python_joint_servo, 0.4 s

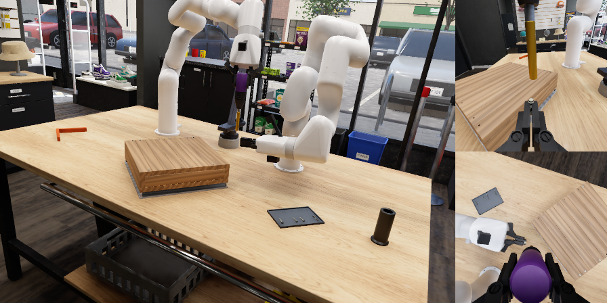R joints 129 15 -66 93 -4 64 -132, 302 197 365, 38 15 -91, 33 -94 -1, 36. L joints -95 11 58 157 54 86 16, 308 247 153, 8 -99 -10, -100 -7 -6, 2. Camera 1324 738 522, -82 -46 -34, -51 85 9
right.servo_j([2.254, 0.256, -1.145, 1.620, -0.072, 1.114, -2.298])
right.gripper.move(0.036)
left.servo_j([-1.656, 0.190, 1.010, 2.746, 0.944, 1.502, 0.273])
left.gripper.move(0.002)

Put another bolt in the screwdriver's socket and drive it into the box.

right.servo_j([2.255, 0.256, -1.146, 1.618, -0.073, 1.116, -2.297])
right.gripper.move(0.001)
left.servo_j([-1.669, 0.197, 1.074, 2.791, 1.002, 1.474, 0.303])
left.gripper.move(0.000)
